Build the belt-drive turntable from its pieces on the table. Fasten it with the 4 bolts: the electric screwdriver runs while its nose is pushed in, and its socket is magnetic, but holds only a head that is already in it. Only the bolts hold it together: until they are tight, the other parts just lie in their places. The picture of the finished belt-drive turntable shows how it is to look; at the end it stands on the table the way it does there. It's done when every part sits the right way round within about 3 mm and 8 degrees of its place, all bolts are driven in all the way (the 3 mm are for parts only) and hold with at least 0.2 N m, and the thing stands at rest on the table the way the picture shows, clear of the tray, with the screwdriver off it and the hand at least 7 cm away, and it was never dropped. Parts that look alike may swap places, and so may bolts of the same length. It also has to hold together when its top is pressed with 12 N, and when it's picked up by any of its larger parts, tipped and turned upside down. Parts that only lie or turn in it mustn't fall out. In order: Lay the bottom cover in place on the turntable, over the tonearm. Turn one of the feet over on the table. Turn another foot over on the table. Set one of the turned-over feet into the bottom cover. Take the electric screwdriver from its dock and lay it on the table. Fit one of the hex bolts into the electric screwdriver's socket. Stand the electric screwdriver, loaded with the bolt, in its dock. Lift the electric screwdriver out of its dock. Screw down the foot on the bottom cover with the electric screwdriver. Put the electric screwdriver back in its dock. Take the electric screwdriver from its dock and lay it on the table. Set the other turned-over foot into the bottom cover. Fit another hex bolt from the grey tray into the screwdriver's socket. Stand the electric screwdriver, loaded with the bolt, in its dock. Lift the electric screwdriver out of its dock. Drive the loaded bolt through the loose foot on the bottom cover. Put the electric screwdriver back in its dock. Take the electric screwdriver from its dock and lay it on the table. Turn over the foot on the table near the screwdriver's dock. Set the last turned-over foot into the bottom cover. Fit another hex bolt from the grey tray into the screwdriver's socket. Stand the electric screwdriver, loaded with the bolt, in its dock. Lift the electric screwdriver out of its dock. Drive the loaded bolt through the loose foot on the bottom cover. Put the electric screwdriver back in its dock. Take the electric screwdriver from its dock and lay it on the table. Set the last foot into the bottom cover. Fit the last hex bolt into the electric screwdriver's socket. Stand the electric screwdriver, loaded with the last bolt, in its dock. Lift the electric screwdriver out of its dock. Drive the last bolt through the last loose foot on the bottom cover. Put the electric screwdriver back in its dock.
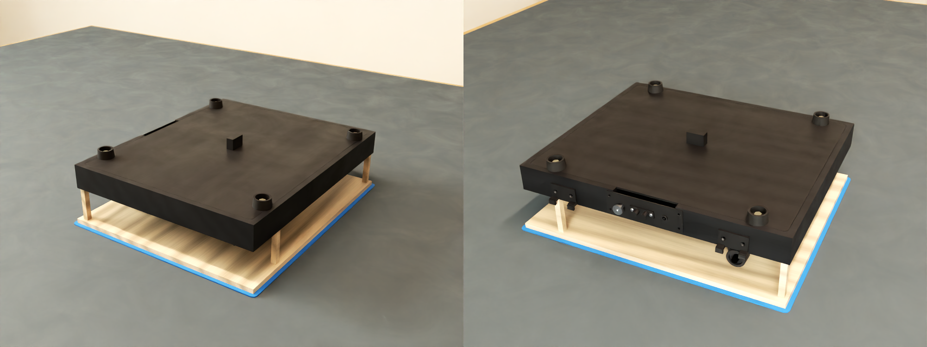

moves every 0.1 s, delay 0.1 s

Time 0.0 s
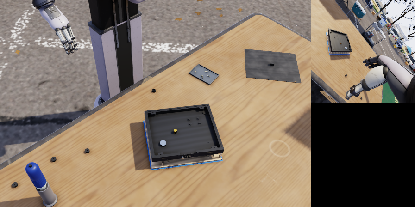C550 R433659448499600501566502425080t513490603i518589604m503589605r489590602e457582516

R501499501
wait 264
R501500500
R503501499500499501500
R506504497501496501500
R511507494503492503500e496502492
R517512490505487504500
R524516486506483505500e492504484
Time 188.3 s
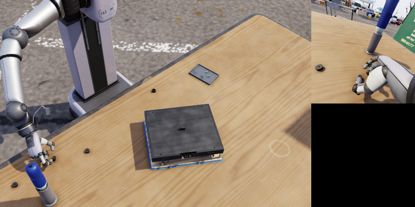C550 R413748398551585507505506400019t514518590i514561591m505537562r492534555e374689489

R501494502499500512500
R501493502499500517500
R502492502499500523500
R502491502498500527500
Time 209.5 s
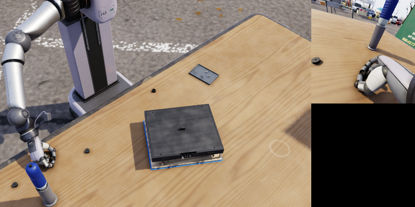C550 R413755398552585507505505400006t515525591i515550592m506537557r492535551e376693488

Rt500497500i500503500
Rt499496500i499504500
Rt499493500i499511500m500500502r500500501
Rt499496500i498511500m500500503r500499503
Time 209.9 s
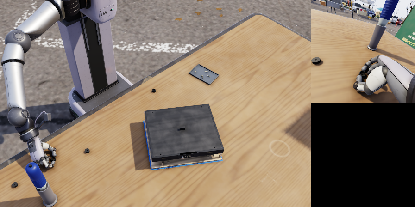C550 R413755398552585507506505400012t514520591i515554592m506537557r492535551e376693488

Ri499510500m500500504
Ri499506500r500500503
hold
R500498501m500500501
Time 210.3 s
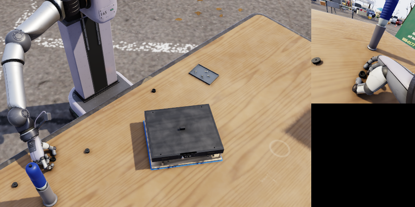C550 R413755398552585507506505400020t514517591i514564591m506536562r492534555e376693488

R501497501
R501492501i500501501
R501486501i500499501
R501480501i500496500
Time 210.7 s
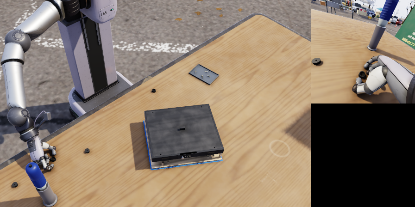C550 R413754398552585507505505400021t514517591i513565592m506536562r492534555e375692488

R501477501
R501481501
Ri500499500
hold
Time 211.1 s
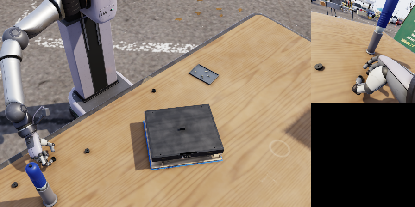C550 R413748398552585507505505400019t514517591i514562591m506536562r492534555e374690489

hold
hold
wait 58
R501496502499500501500
R503490502499500503500
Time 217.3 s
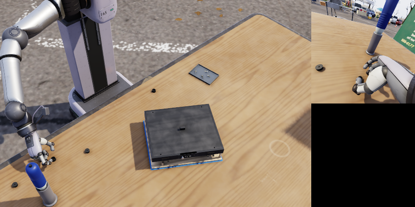C550 R413748398552585507505505400019t514517591i514561592m506536562r492534555e373690489

R507481503499499506500
R512469504498498511500
R517464505497496518500
R523465507495494527500
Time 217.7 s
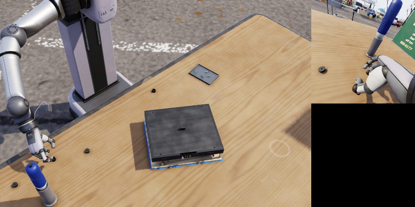C550 R415741399543590507507504400019t514517591i514561592m506536562r492534555e372687490

R527473507494493535500
R529482507492492540500
R528490507491492542500
R528494507491491543500e530486485
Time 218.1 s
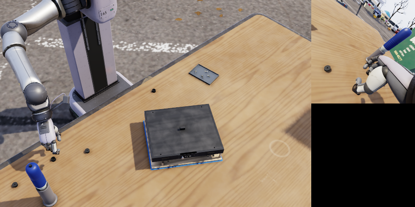C550 R423735401507600502514501401019t514517591i514561592m506536562r492534555e377682487

R528497507491491543500
R528499508491491543500
R529503509492491543500
R530509510492491542500
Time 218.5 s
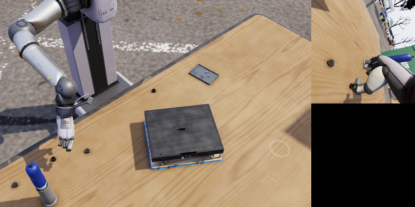C550 R429735402463593492523500403019t514517591i514561592m506536562r492534555e388678483

R530518510493492539500
R528527509494493533500
R523531508495495525500
R518528507496496516500
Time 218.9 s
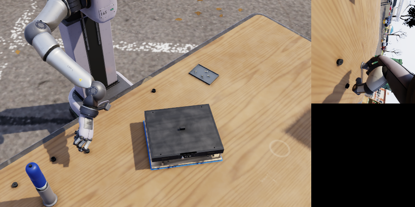C550 R437741405433572482530504405019t514517591i514561592m506536562r492534555e404678479

R512521505498497510500
hold
R503505502
hold
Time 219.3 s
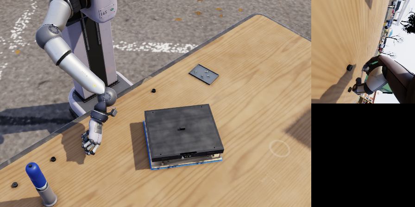C550 R440746406428566479532505405019t514517591i514561592m506536562r492534555e410680478

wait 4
R500499501
hold
R500500501
R500506501
R500512501
R500517501
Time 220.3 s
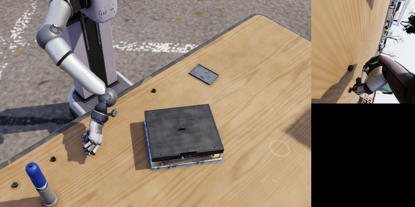C550 R440747406428566479532505405019t514517591i514561592m506536562r492534555e410681478

R500518501
R500515501
R501512501
hold
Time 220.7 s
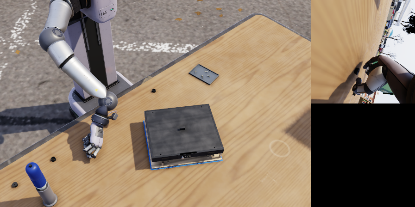C550 R440752406428566479532505405019t514517591i514561592m506536562r492534555e412684478

hold
hold
hold
hold
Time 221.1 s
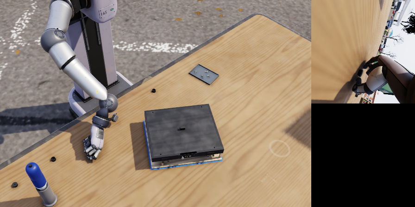C550 R440754406428566479532505405019t514517591i514561592m506536562r492534555e413684478

hold
R500499501
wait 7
R500499501
R500500501
Re498504500
hold
hold
hold
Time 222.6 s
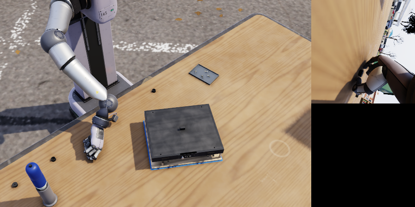C550 R440754406428566479532505405019t514517591i514561592m506536562r492534555e412685478

hold
hold
hold
hold
hold
hold
hold
hold
hold
hold
hold
R500500501
hold
hold
hold
hold
hold
hold
R500500501
hold
hold
hold
hold
hold
Ri500499500
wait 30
Rt500503499i500496500
R500499501t501505499i501495500
Rt501505500
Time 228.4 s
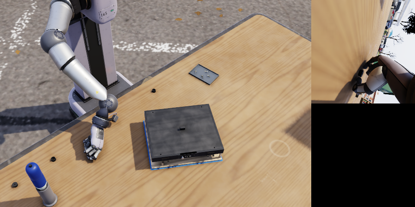C550 R440754405428566479532505405015t514520590i514559592m506536562r492534555e412685478

Ri500495500
Ri501495500
Rt500501500i501495500
Rt500502500i501495500
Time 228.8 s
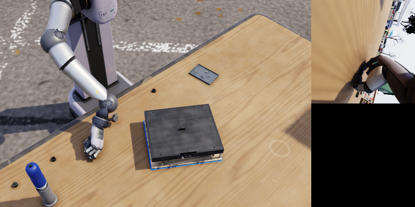C550 R440754406428566479532505405009t515523591i515554592m506536562r492534555e412685478

Rt500503500i500495500
Rt500503500i500495500
Rt500500499i500499499
Rt500501498i500498498m500500498r500500498
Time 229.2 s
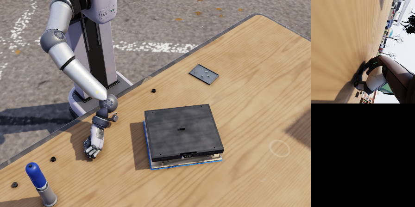C550 R440754406428566479532505405007t515524591i515551592m506536562r492534555e412685478

Rm500500497
Rt500503499i500497499r500500497
Rm500500498
Rt500502500m500500498r500500498
hold
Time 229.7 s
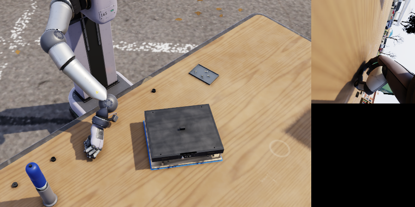C550 R440754406428566479532505405006t514525590i515551591m506537559r492534552e412685478

hold
hold
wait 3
R500498502500501499500
R500496502500501497500
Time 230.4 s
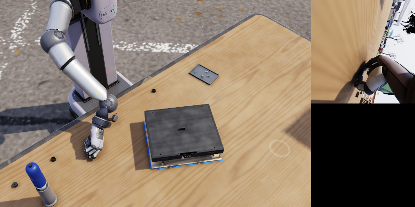C550 R440754406428566479532505405006t514525590i515551591m506537558r492534551e412685478

R500493503501501494500
R500493502503500490500
R500494502505500486500
R499496501507500481500
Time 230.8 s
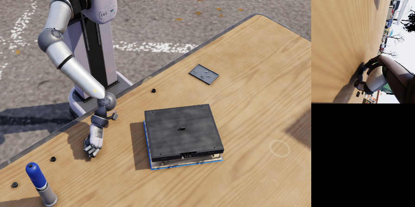C550 R440753406434572481532505405006t514525590i515551591m506536558r492534551e409684478

R500496500508500478500
R499497500509500476500
R499497500509500475500
R499496500509500475500
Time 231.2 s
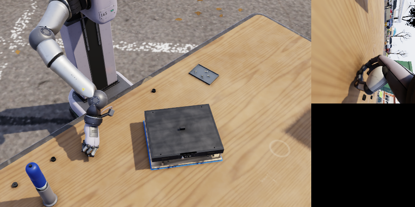C550 R440753406452587489533506406006t514525590i515551591m506536558r492534551e400683479

R499497500509500474500
R499497500509500474500
R499498500509500474500
R499498501509500475500
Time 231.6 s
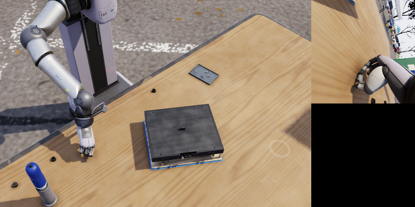C550 R441753406477597498535506406006t514525590i515551591m506536558r492534551e393684481

R499500501509500475500
R499500501509500475500
R498501500509500475500
R499501500509501475500
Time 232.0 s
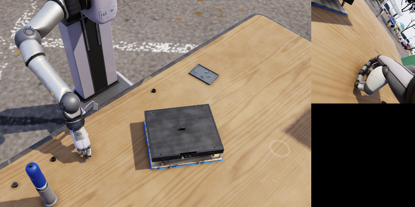C550 R441754407503600508536507407006t514525590i515551591m506536558r492534551e387686482

R499502500509501475500
R499502500509501475500
R498502500508500475500
R499501500507500477500
